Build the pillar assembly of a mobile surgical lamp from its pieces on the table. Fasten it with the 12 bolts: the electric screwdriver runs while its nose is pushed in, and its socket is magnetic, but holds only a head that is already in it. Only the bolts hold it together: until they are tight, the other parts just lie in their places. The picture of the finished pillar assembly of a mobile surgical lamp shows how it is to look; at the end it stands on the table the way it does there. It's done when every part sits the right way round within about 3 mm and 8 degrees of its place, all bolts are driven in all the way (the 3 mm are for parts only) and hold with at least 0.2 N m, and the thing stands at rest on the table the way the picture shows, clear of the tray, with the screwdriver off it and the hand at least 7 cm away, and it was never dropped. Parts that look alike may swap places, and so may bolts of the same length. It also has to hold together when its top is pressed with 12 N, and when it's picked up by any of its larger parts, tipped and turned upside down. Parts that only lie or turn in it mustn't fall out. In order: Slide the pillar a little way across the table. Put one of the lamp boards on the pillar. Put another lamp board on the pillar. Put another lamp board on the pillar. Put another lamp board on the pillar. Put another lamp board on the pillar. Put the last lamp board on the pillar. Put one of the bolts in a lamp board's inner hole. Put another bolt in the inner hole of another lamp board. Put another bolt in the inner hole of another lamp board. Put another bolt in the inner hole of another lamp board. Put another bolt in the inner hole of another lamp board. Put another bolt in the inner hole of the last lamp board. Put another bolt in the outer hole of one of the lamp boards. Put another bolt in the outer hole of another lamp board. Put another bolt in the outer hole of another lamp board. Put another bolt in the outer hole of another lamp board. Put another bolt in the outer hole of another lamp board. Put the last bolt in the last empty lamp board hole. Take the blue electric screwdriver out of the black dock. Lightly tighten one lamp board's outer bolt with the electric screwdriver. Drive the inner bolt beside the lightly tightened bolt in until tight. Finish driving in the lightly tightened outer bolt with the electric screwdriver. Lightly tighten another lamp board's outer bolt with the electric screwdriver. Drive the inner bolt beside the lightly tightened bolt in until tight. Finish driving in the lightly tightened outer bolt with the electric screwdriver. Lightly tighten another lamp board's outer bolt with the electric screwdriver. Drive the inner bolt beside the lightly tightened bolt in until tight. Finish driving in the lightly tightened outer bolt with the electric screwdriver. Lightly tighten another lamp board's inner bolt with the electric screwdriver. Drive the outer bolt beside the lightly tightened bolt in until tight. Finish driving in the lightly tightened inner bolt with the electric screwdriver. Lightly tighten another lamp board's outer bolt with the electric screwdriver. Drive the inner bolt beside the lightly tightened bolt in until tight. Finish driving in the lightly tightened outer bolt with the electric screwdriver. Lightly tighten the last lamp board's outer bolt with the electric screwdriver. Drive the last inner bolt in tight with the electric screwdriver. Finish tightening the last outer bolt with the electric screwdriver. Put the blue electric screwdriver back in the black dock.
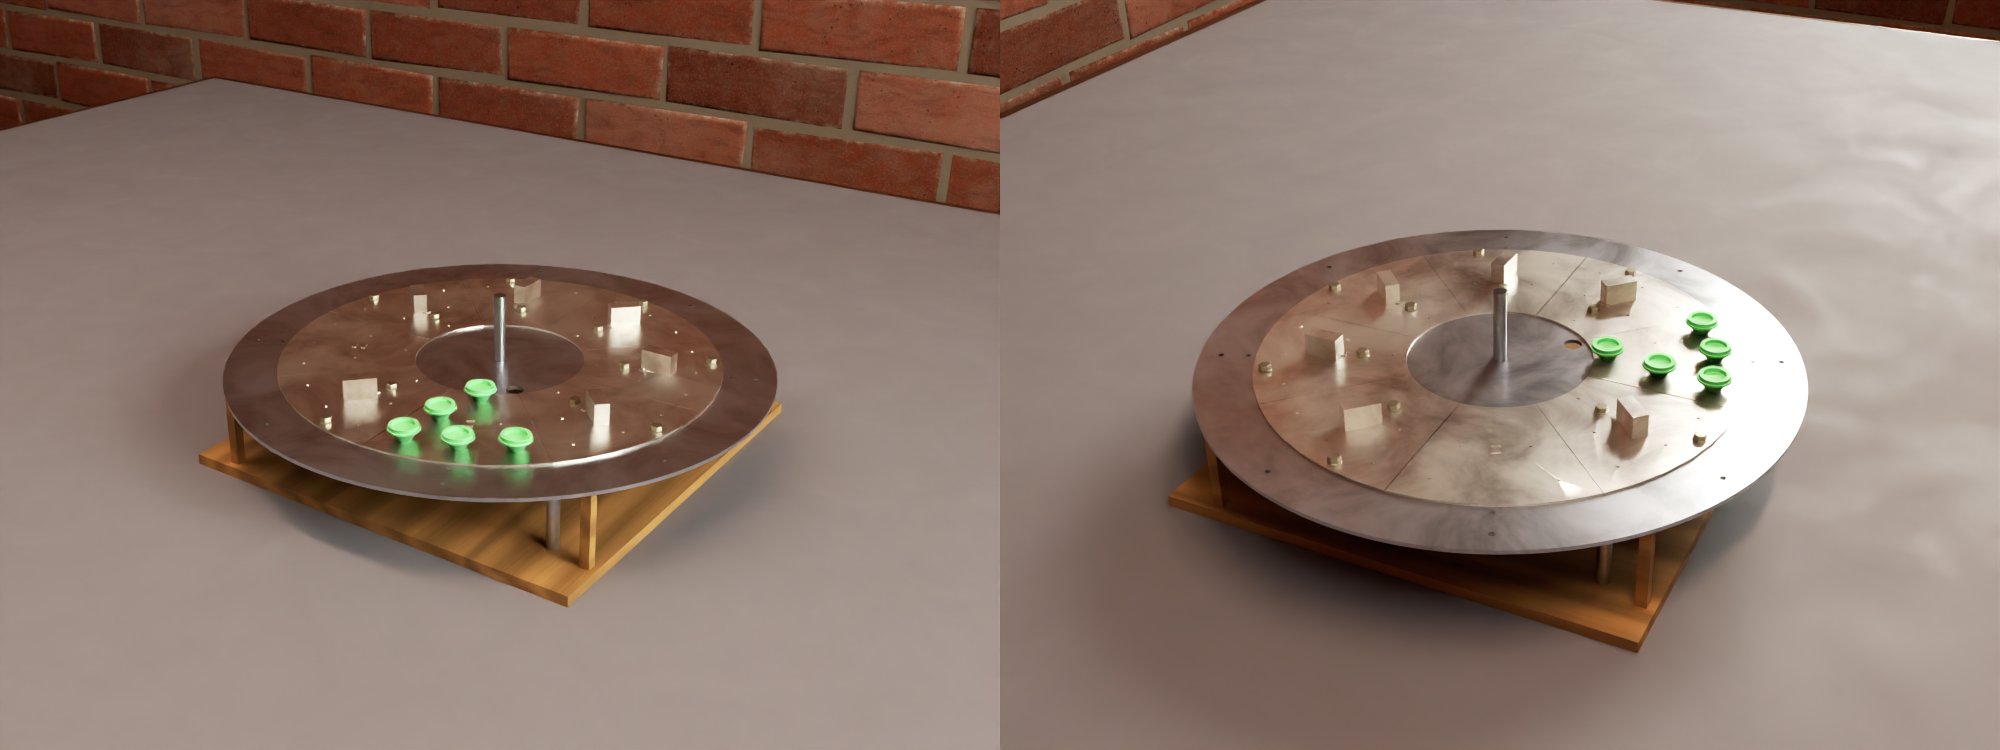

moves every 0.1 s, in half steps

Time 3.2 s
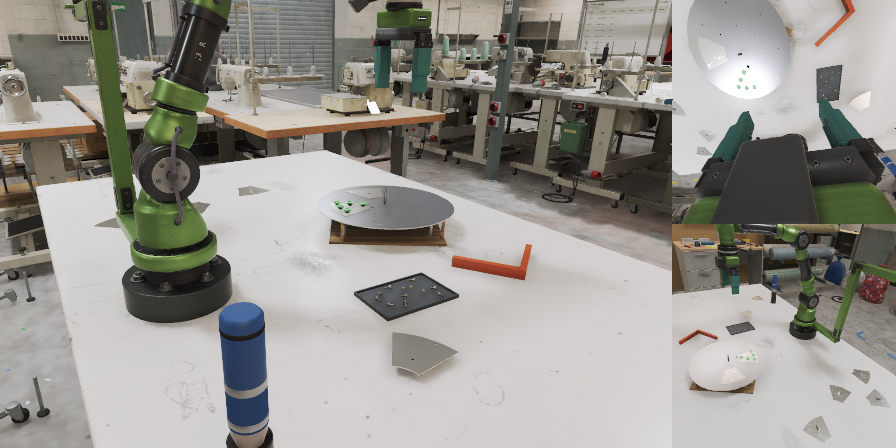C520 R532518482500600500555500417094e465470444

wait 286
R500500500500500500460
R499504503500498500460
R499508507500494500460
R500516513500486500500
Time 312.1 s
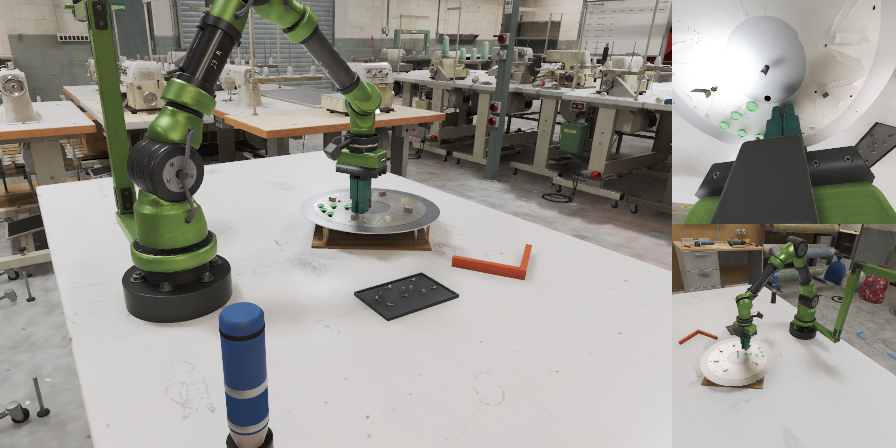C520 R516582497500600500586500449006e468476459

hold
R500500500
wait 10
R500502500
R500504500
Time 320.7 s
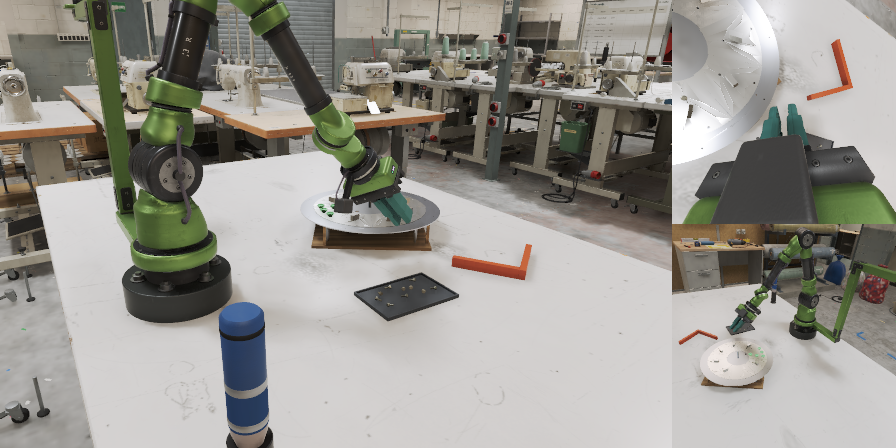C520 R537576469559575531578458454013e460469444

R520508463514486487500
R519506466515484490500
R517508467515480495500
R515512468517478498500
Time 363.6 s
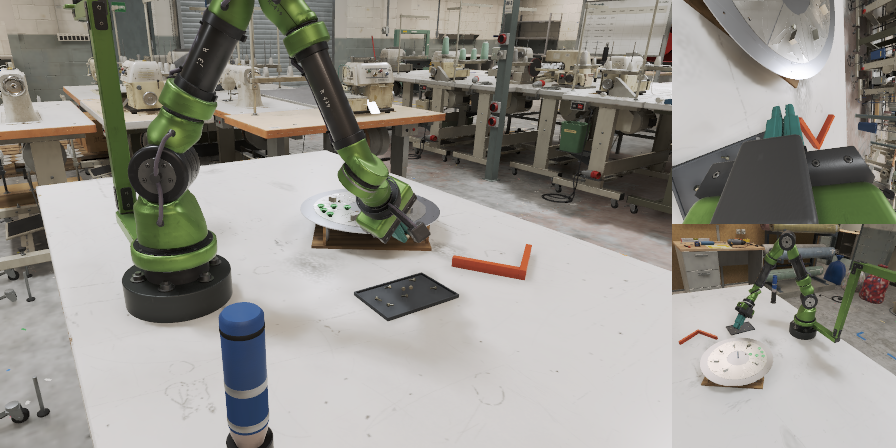C520 R535579461538566564554427543006e476474431

R519484529481500469500
R517486534478502473500
R515488539472502476500
R510490544471500481500
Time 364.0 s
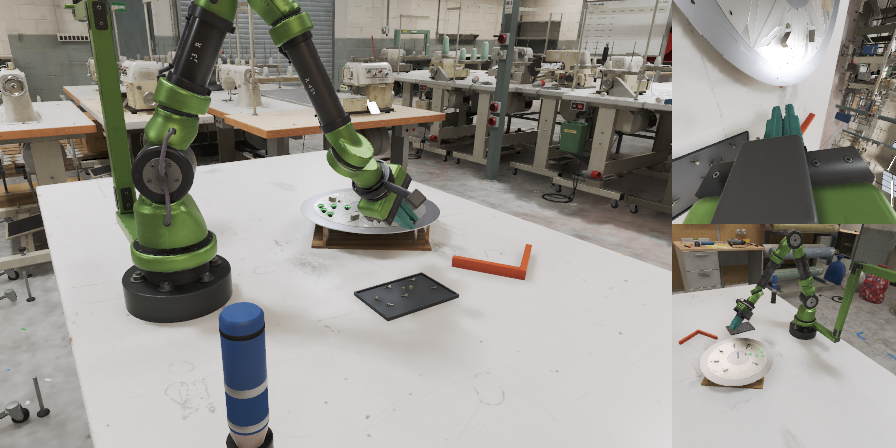C520 R539576469551569551540428557006e469471436

R508492547471500487500
R505490551472500494500
R502488555472500498500
R501486553474502502500
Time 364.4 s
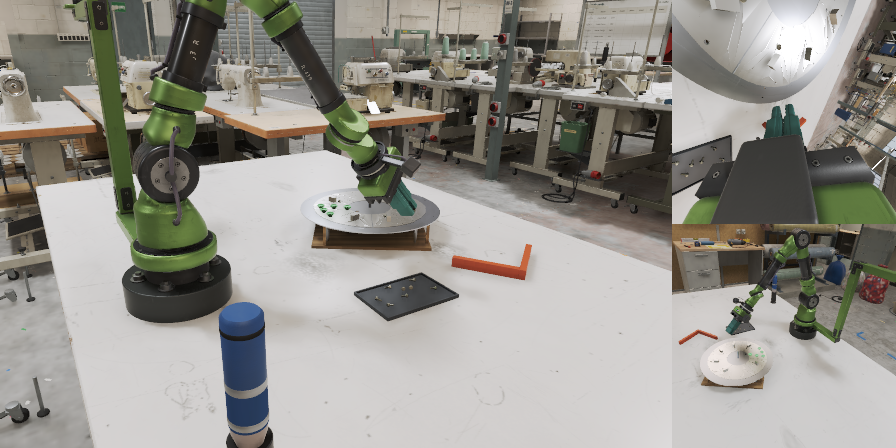C520 R540574480554576536537440571006e464470442

R502486550475504503500
R507486546474504502500
R509486540474504502500
R510488538473504504500
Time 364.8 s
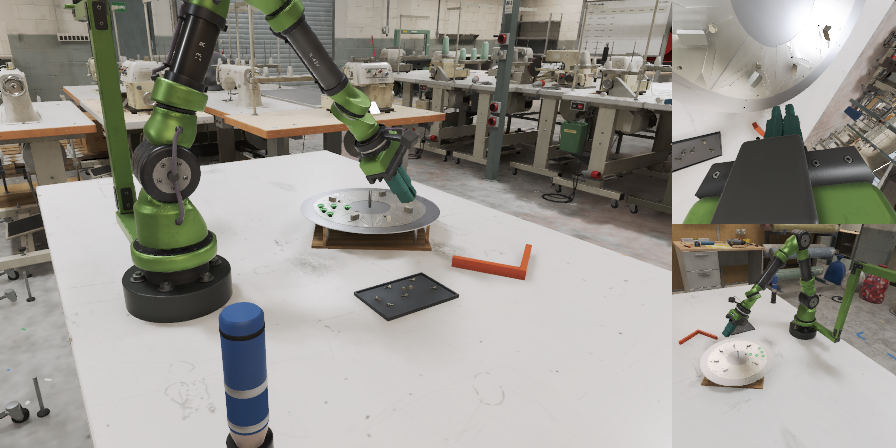C520 R541571490553582519540455580006e464470445

R510492533474504506500
R506498530474502511500
R502502528474500515500
R499510525476496519500
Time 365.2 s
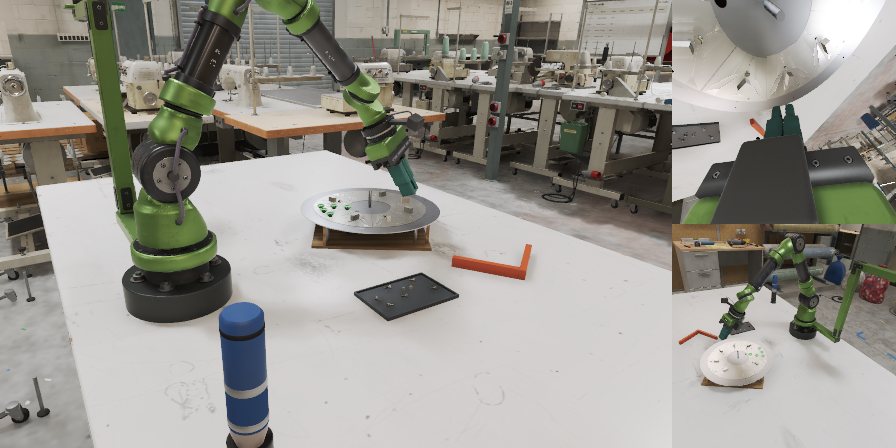C520 R542571497545589502544476587006e470474450

R495516522478492524500
R490520520484490530500
R486522518489488532500
R486522518496484533500
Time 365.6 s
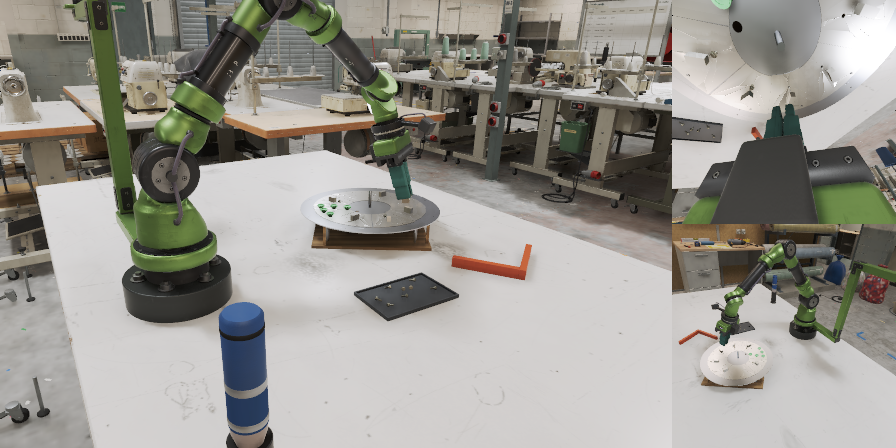C520 R540575501525597494539495592006e479480454

R485520519501484533500
R485514519503484530500
R486510518505486524500
R491506513504490518500
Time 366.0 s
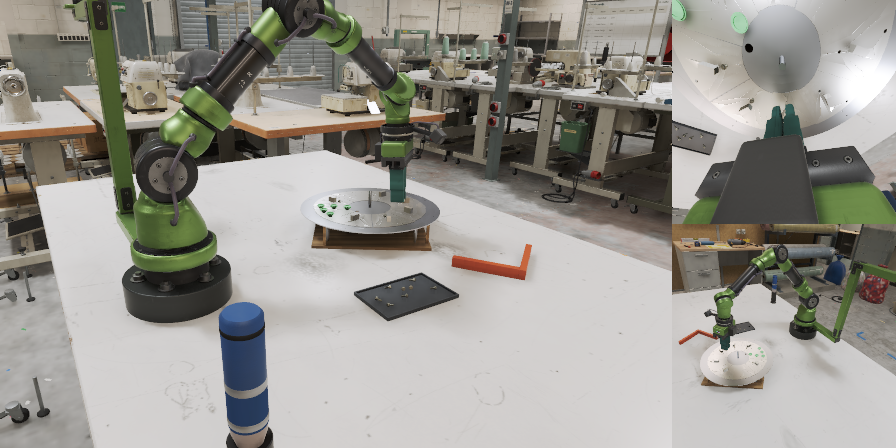C520 R537578505506600498530500595006e487485454

R494504510503492512500
R497500504504496507500
R500500500
R500500500500500500500
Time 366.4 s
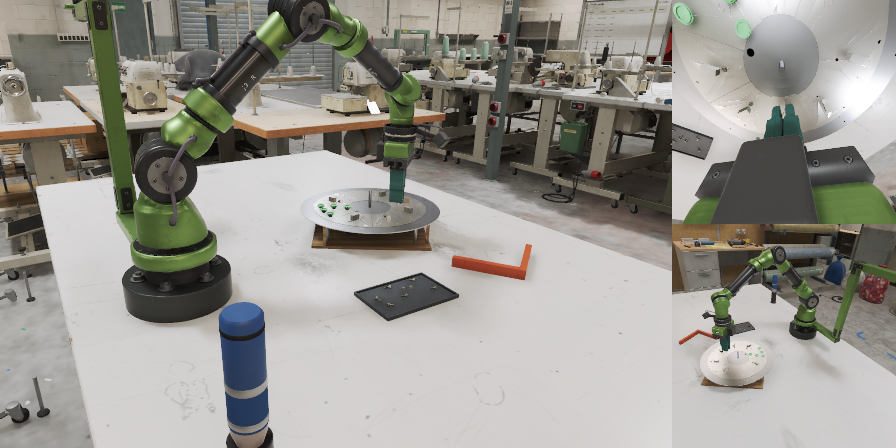C520 R536578506500600501527500596006e489487453

hold
hold
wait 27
R500502500
R498506501
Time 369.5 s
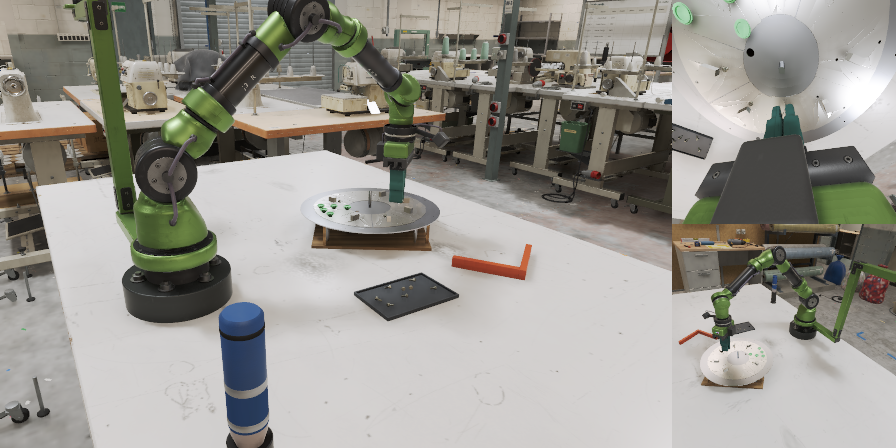C520 R536579506500600500527500596006e489487454

R499512503
R499516503
R499516503
R498510501
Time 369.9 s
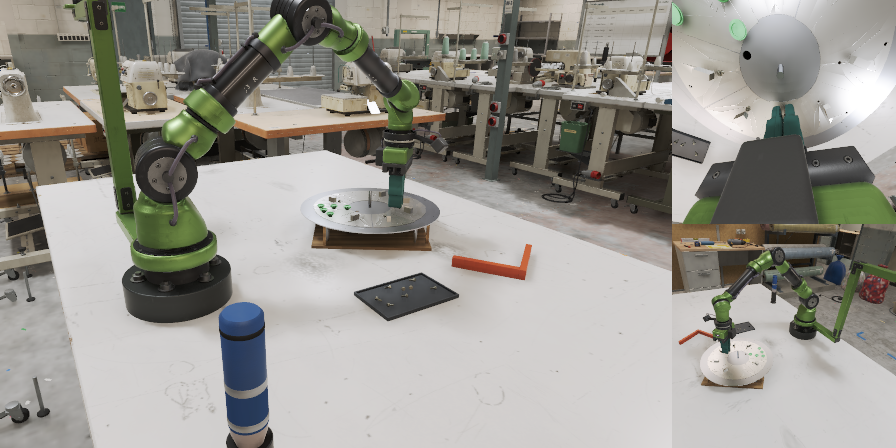C520 R536582507500600500527500596006e490488454

R500506500
hold
hold
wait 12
R500502500
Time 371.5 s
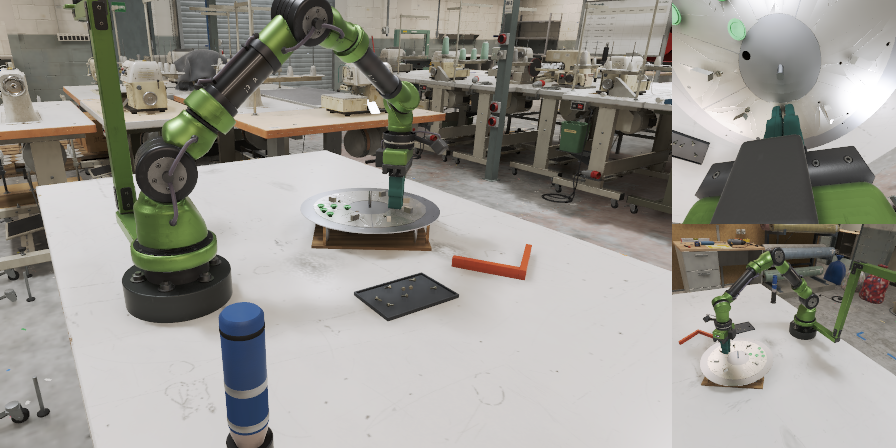C520 R536582507500600500527500596006e490488454

hold
R500504500
R502506499
hold
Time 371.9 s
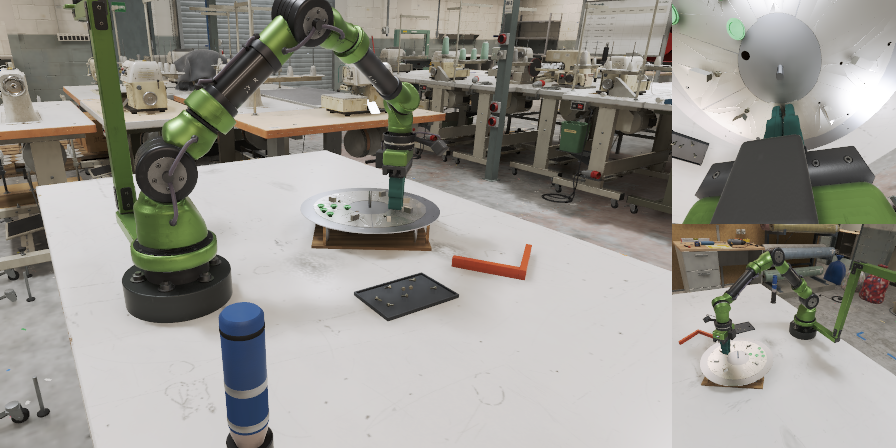C520 R536583507500600500527500596006e491489455

hold
R501506497
hold
hold
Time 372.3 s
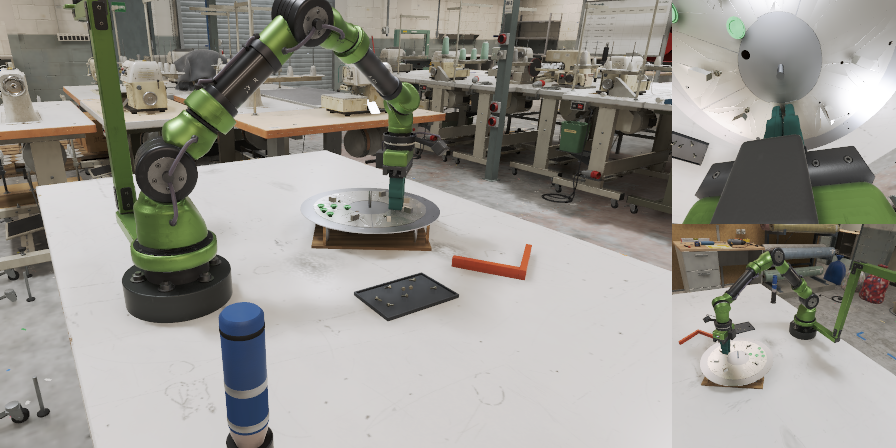C520 R536583506500600500527500596006e491489454

R500506500
hold
hold
hold
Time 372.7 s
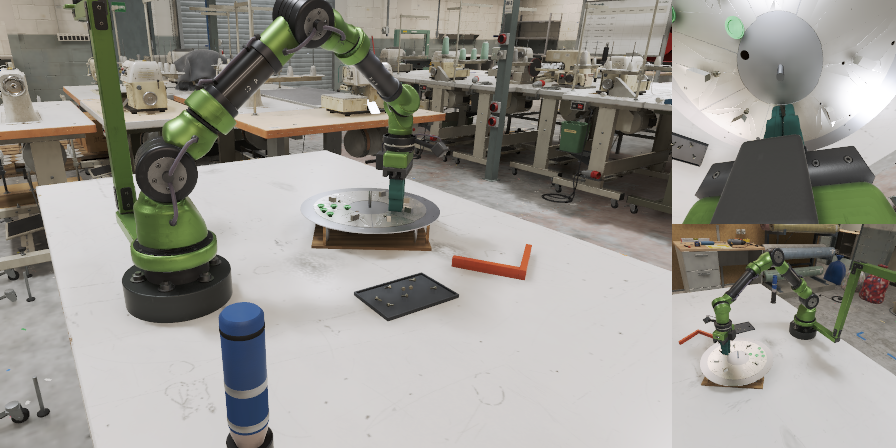C520 R536584507500600500527500596006e491489455

hold
hold
hold
R502500499
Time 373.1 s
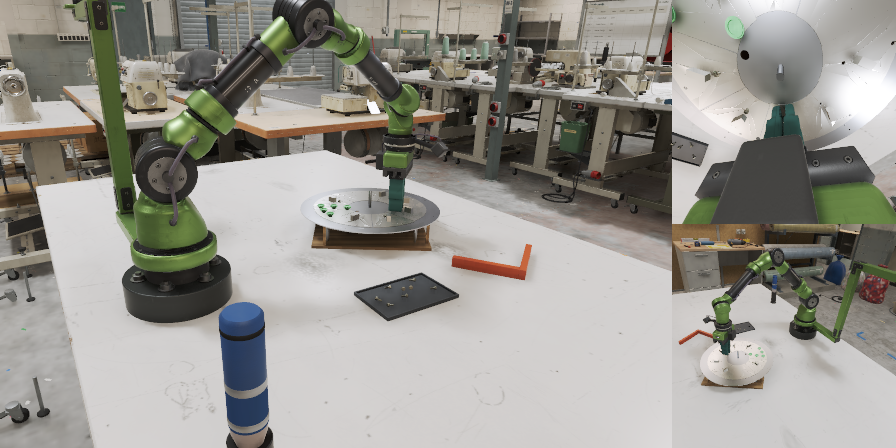C520 R536583507500600500527500596006e491489455

hold
R501500497
R501500497
R502500499500500500514
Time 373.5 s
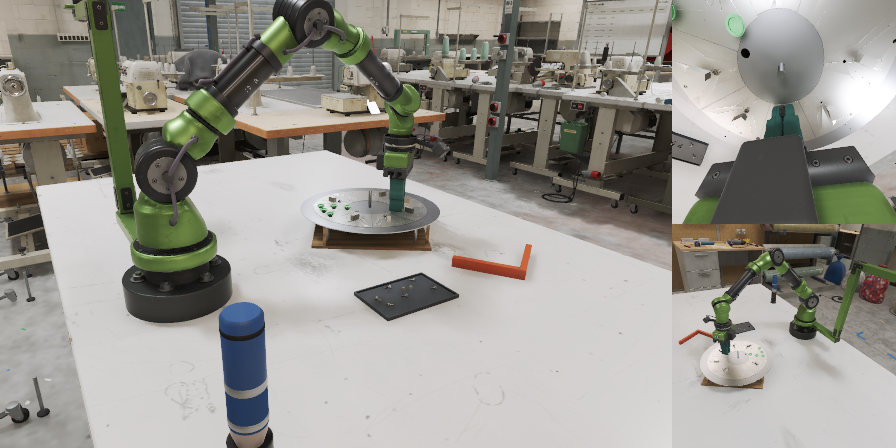C520 R536583506500600500527500596006e491489454

R500500500500500500507
hold
R500500500
hold
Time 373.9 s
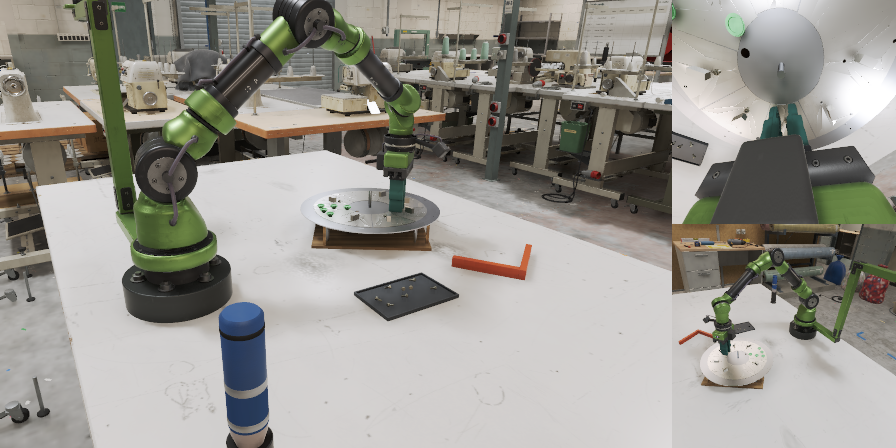C520 R536583506500600500527500596013e491489454

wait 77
R500496500
R500492500
R501484502
R503480501499500498500
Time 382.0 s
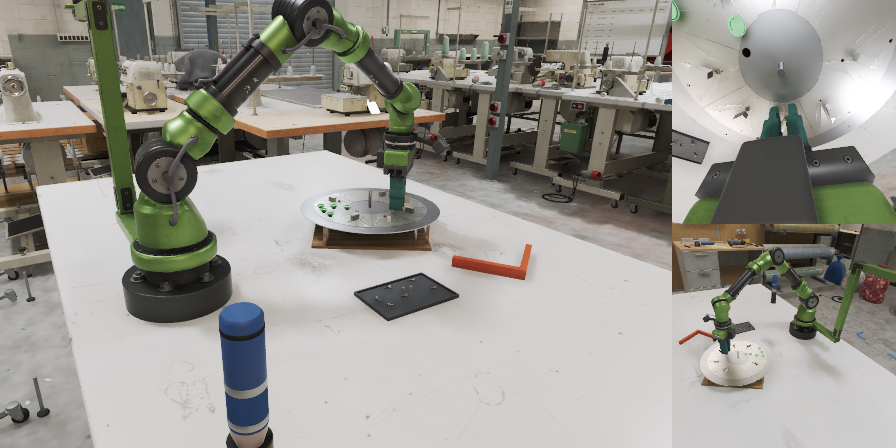C520 R536582506500600500527500596013e490488454

R505478496496502493500
R509480491494506487500
R515484486493510481500
R523488482494510474500
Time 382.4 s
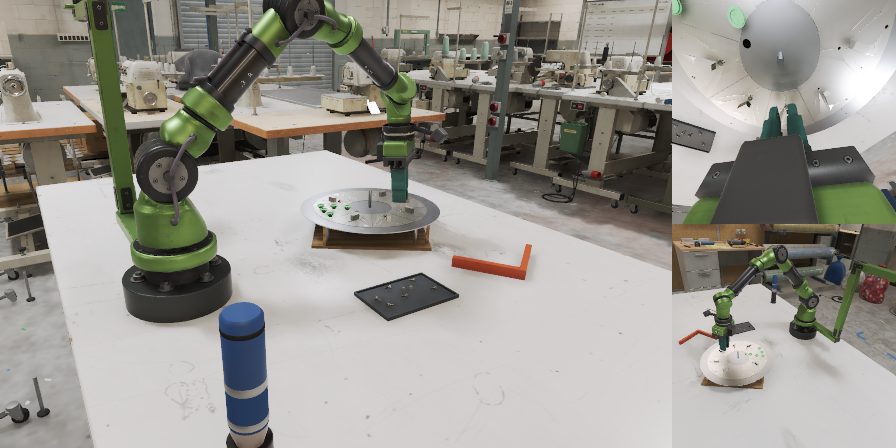C520 R538577504509600496531501595013e487485455

R525488483493510468500
R525486483496512464500
R527482482500510464500
R527480482505508464500
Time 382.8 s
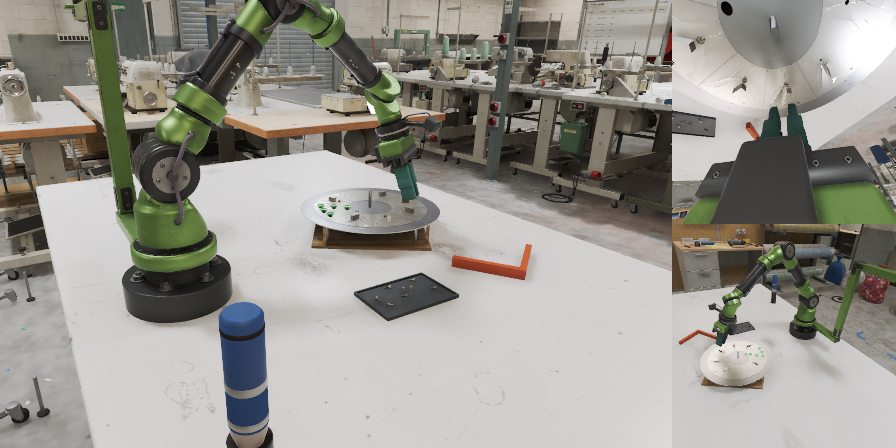C520 R544574500533594492538494592013e479481456

R528480484509504464500
R526480485514500469500
R523486482516496474500
R521494479519492480500
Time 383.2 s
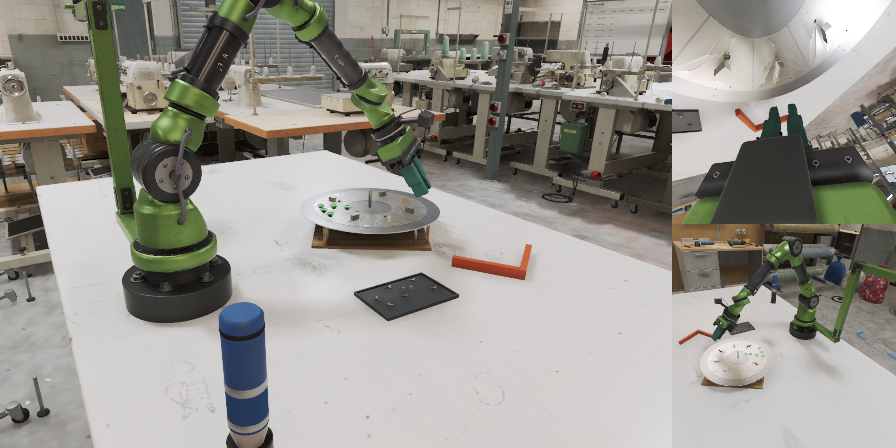C520 R550570497555584500535477591013e472476454

R515504475521486488500
R512510470519482493500
R510518466517480498500
R510522466518478500500
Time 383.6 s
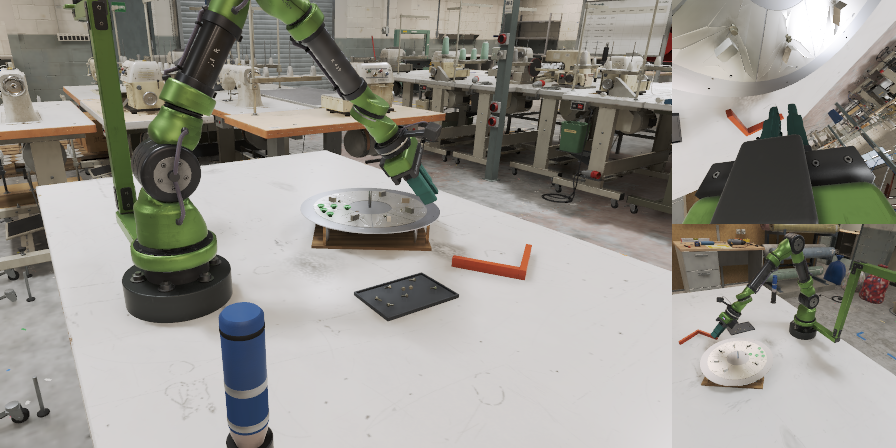C520 R553572490558579519522462590013e471474449

R511524463519478502500
R510524462517478503500
R511518459519478502500
R508512463521478503500
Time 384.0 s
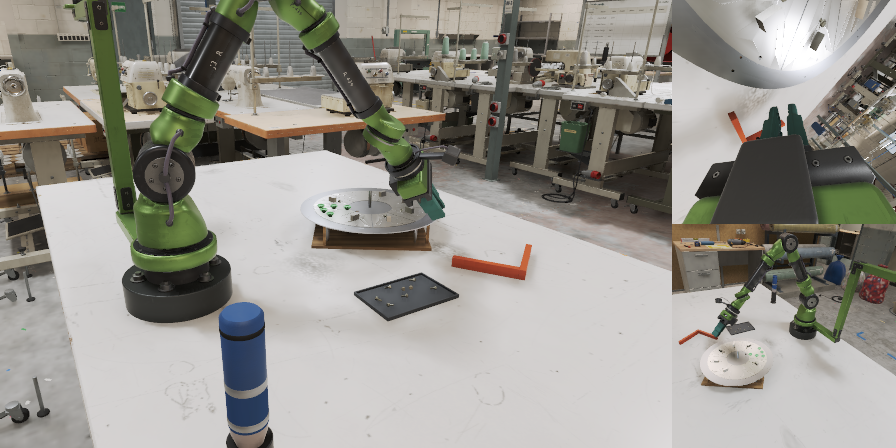C520 R555577482552576539508450586013e477475441

R507508463523478506500
R505504464525478510500
R498504468523480515500
R493504472521482521500
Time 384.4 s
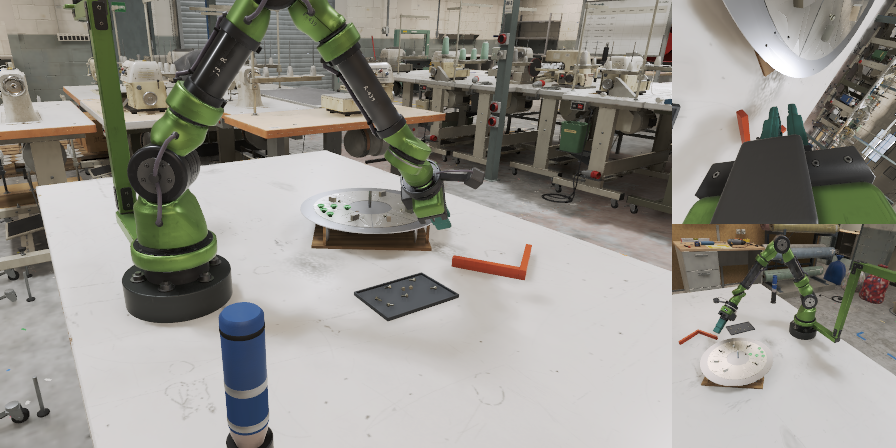C520 R556578474539570560499435576013e484479432

R488506475517484525500
R481508476510486530500
R480510478506488535500
R479510479502492537500
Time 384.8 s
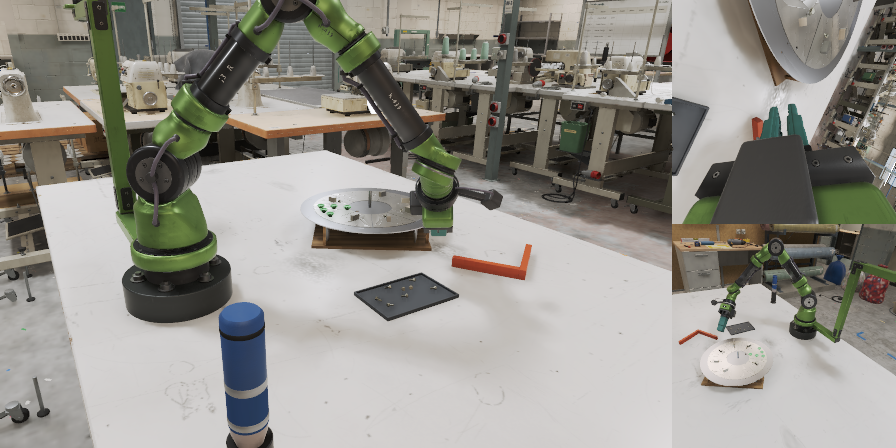C520 R552580469516570569507429570013e490483428

R479510479498494537500
R479510479495494536500
R480510481493494537500
R480510481491496536500
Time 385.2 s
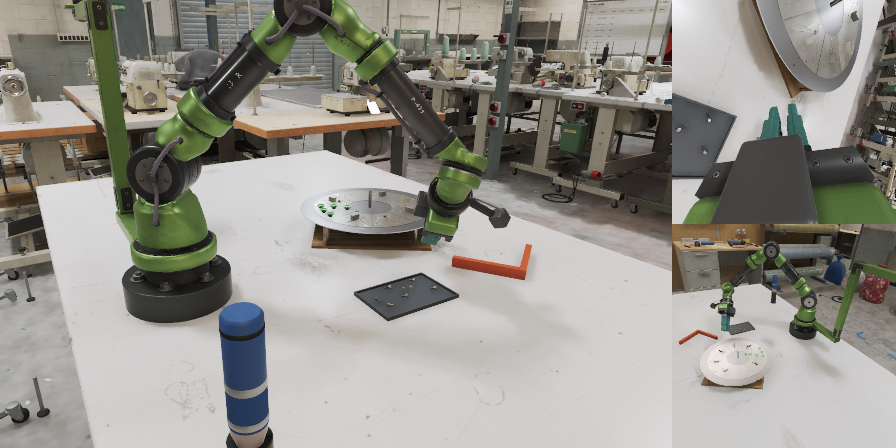C520 R547582464493574567522435573013e494487428

R480510481488496535500
R482508482486496536500
R484508481486496536500
R483508479484496535500
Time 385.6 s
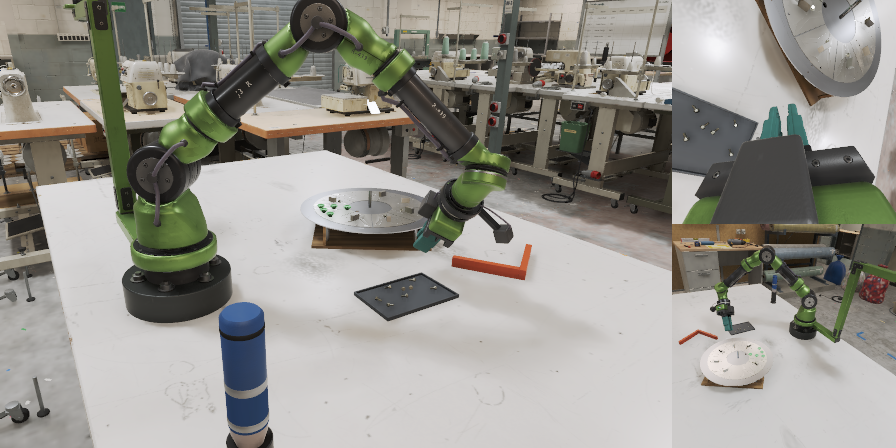C520 R543584460471575560535450579013e499493429

R483506479483496533500
R483504479483494533500
R485506478483494533500
R487506478482492531500
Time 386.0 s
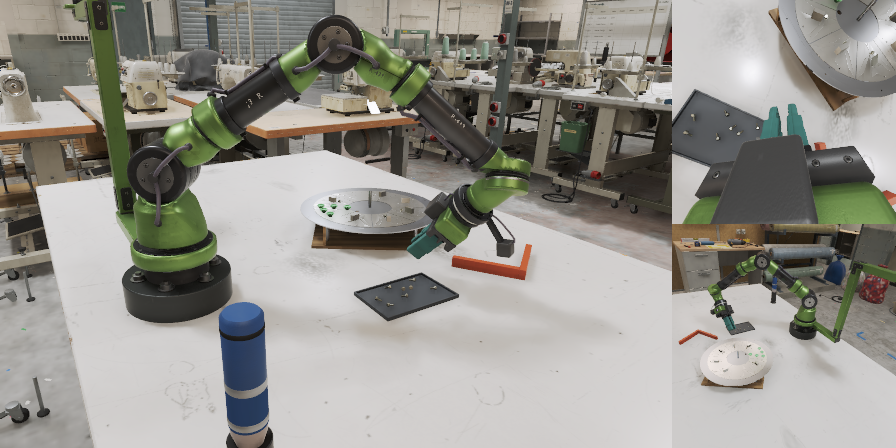C520 R540585455450572548542471586013e505500430

R487506473482490531500
R489506472481490529500
R490508471484490526500
R492506475486490520500
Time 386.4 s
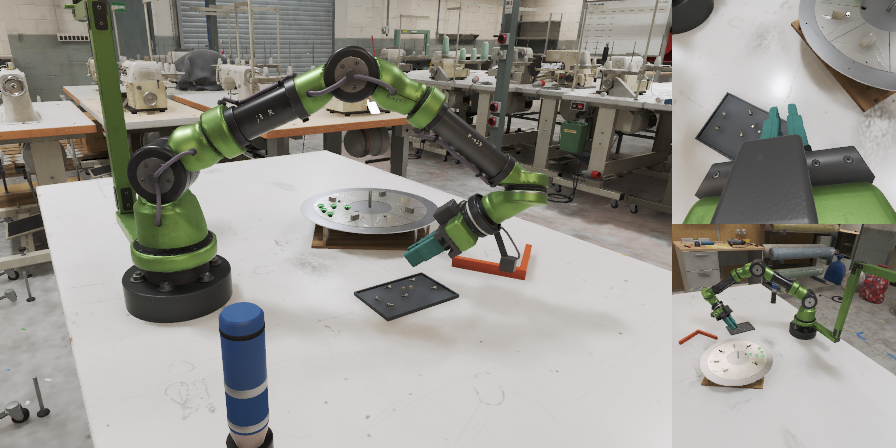C520 R537587449432565534539492592013e510509430

R495506480489494514500
R499504489493496508500
hold
hold
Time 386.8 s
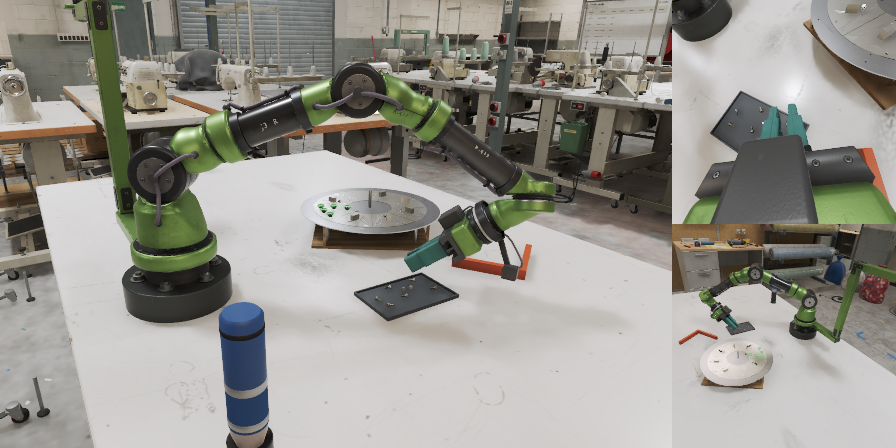C520 R537587447426562528536500593013e512513431

R500500500
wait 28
R500502500
R500508500
R500514500
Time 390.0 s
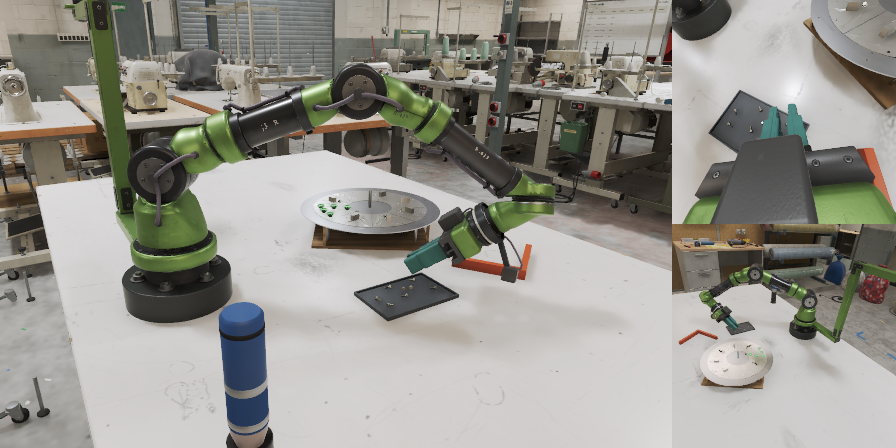C520 R537588447426562528536500593013e512513431

R498520501
R500520500
R500516500
R502512499
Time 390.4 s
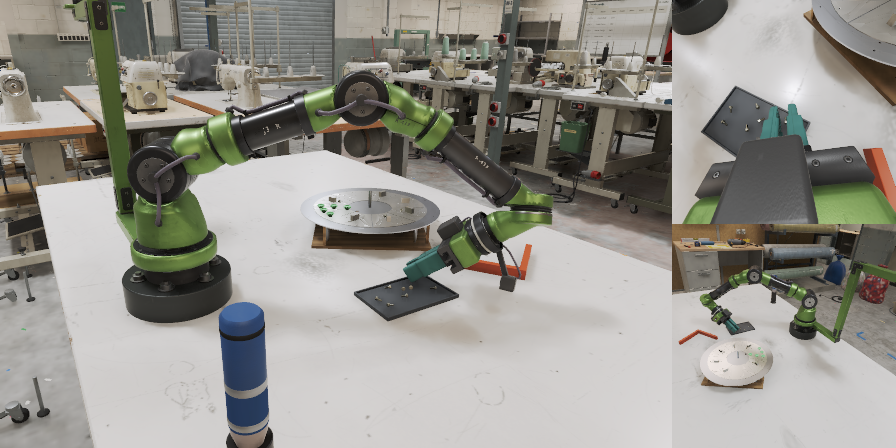C520 R537592447426561528536500593013e513516431

R502508499
hold
R500502500
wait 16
R500500500500502500487
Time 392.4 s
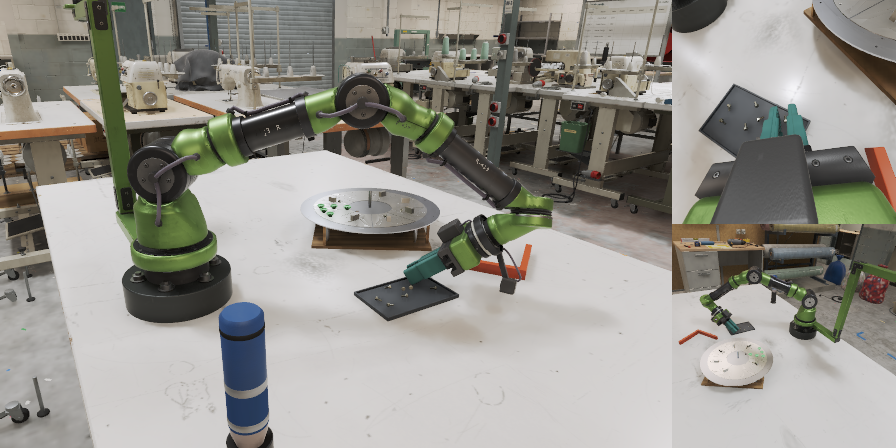C520 R537593447426562528536500593013e513517431

hold
R500500500500500500500
hold
hold
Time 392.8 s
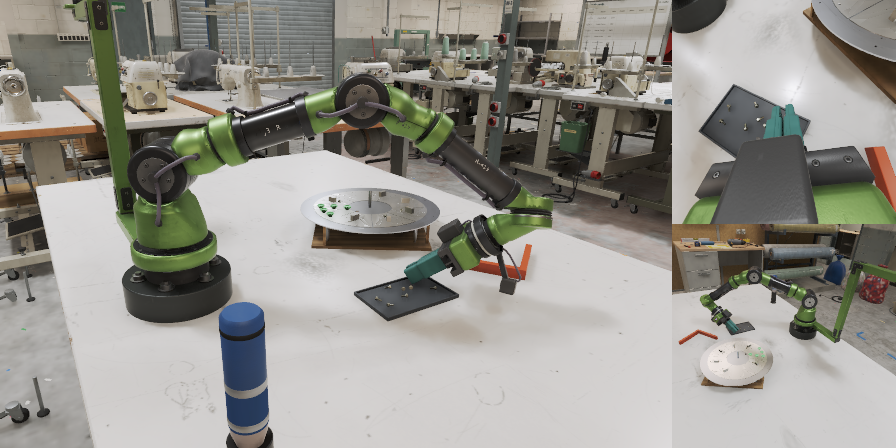C520 R537593447426561529536500593006e513517431

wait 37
R500498500
R500494500
R500488500
R498480501
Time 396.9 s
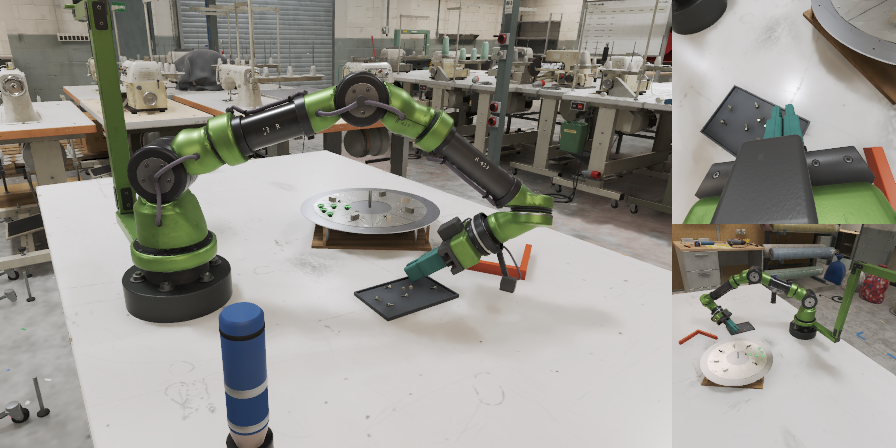C520 R537592447427562529536500593006e513516431

R498476505503500496500
R501476511505502493500
R504482518512504488500
R506488526515504481500
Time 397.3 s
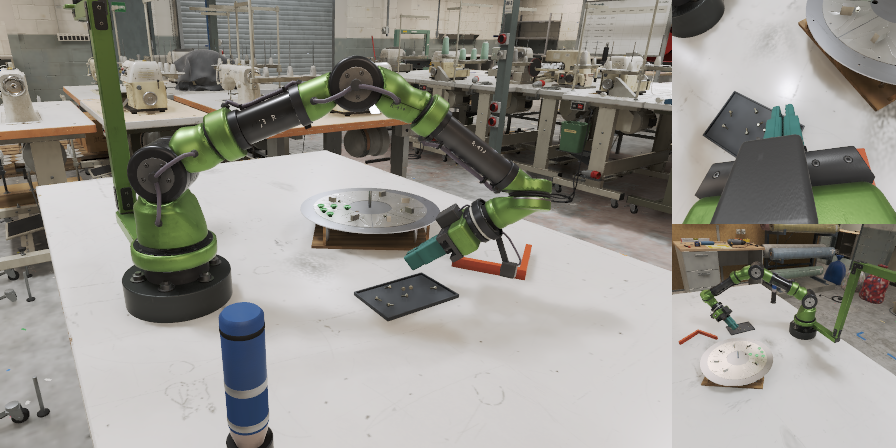C520 R537587449430564533538494592006e511510431

R507492532519504475500e480460496
R510492533521504470500
R512494530521504470500
R513496527520502468500
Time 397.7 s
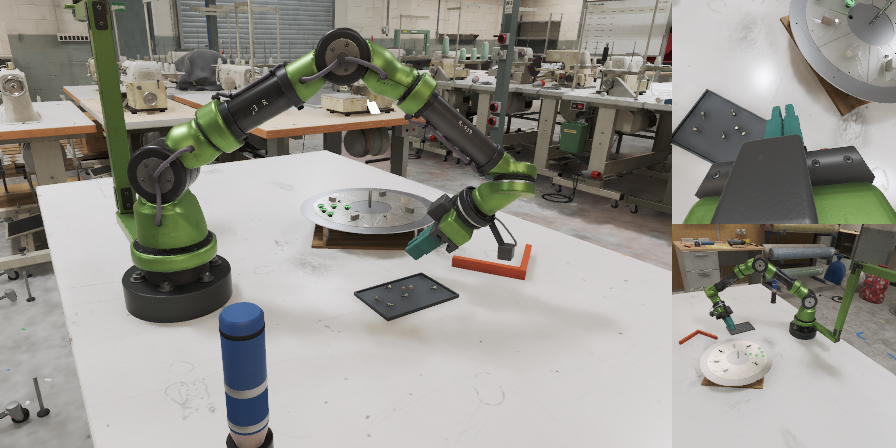C520 R539586456446571544537473589006e506501431

R512496525519500466500
R513494522519498466500
R513494522517498467500
R513494522517498467500
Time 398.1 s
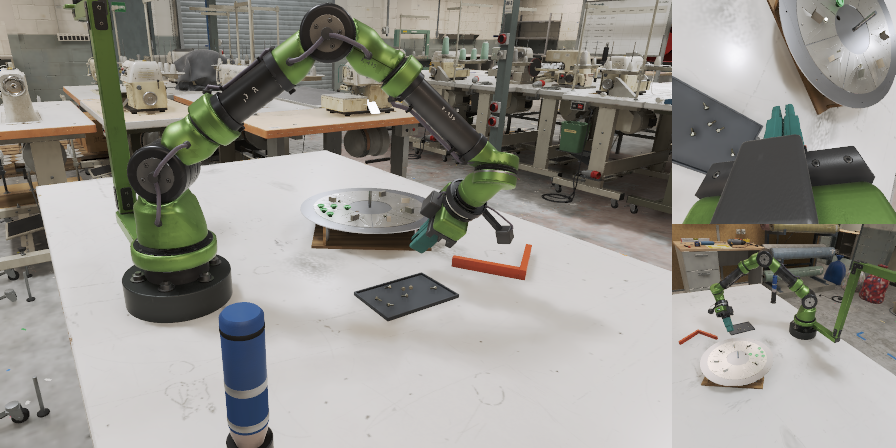C520 R542585461464576554526452584006e501494431

R515494522517498467500
R514494520516496465500
R514492520515496466500
R514490520514498464500
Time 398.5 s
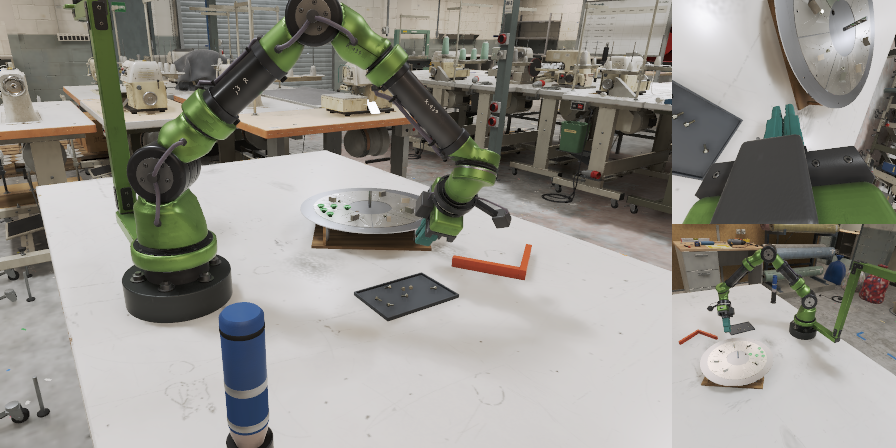C520 R545583465482576563510438578006e496489429

R515490522511498463500
R517490521509498464500
R518488523507498463500
R517488525506500462500
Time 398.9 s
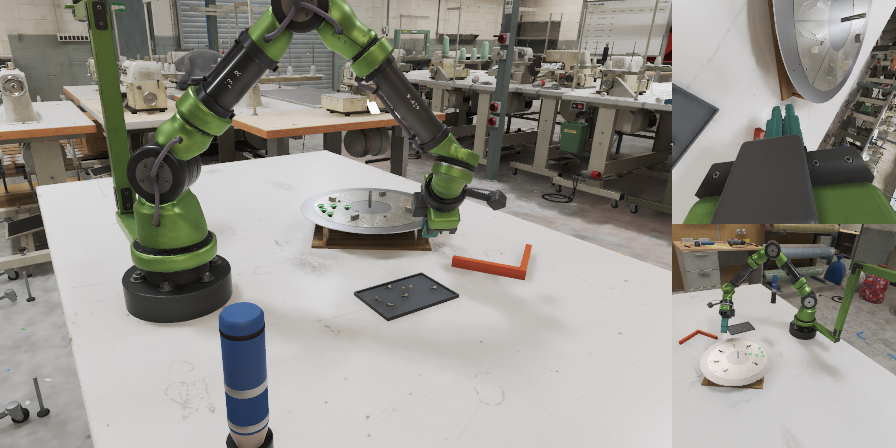C520 R549581470502573568491432573006e492485429

R518488527502502463500
R519488529498504463500
R517488534491506464500e476480505
R514488538488508466500
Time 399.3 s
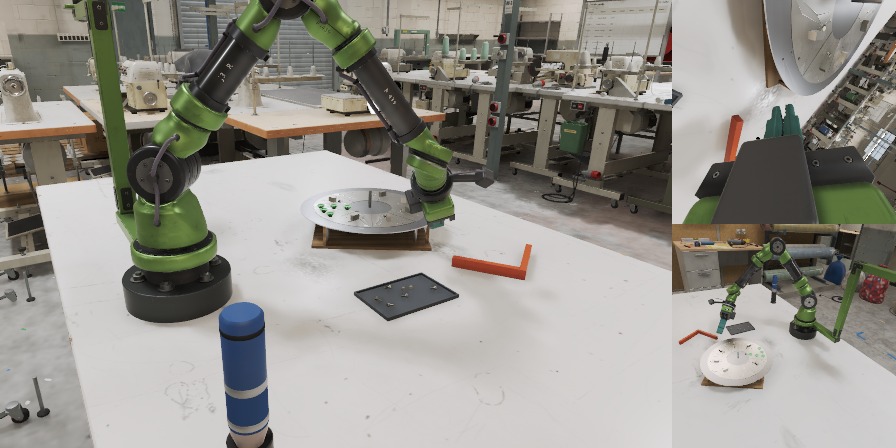C520 R552578477524571567475438575006e487481430

R512490539484512472500
R508492543480514478500
R504490545478516482500
R498488546477518485500
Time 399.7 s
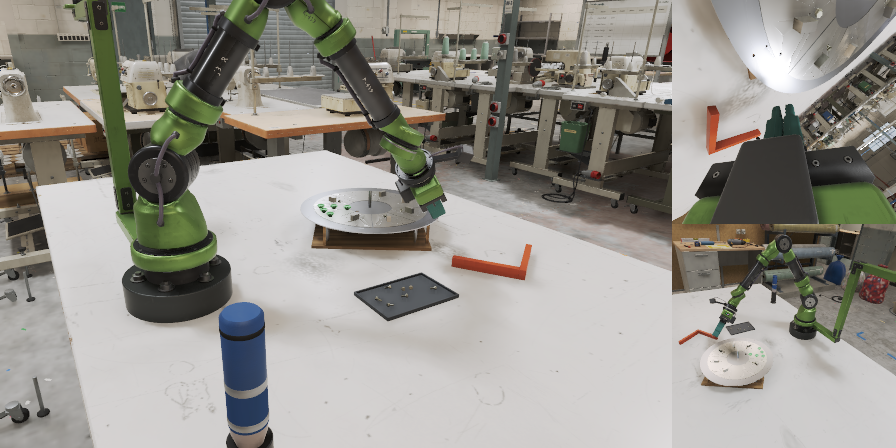C520 R554576486543573553473454585006e481477436

R496488546477520489500
R496484546479520493500
R498478546480520492500
R497476544482520491500
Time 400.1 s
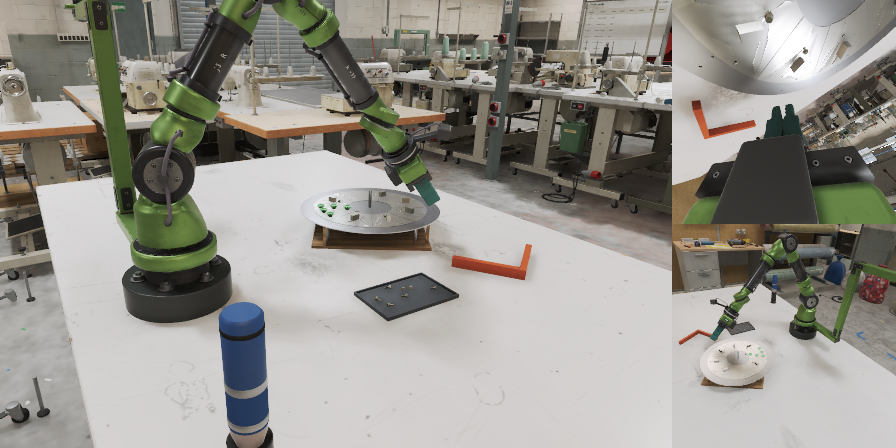C520 R553573496555577533484471594006e477475443

R494478543481520494500
R495480540480518496500
R491488536479514502500
R487496533477512507500
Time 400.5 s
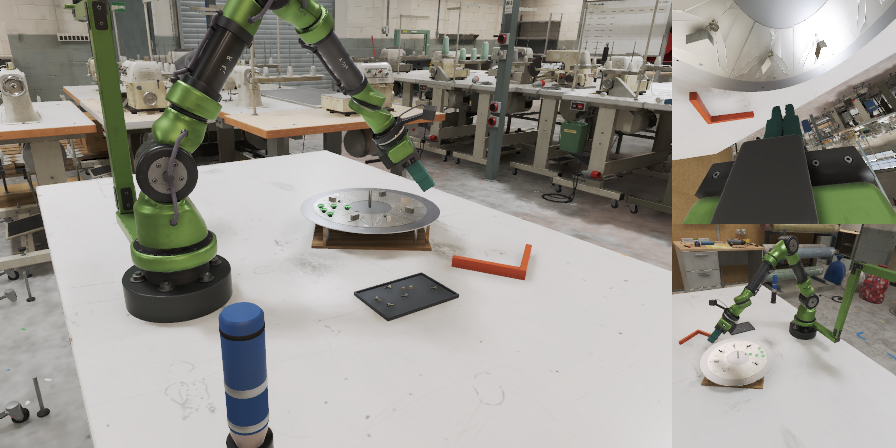C520 R552569505560579514495486599006e477477450

R484504530476508514500
R479514526477502520500
R475520521480498528500
R473522518484494530500
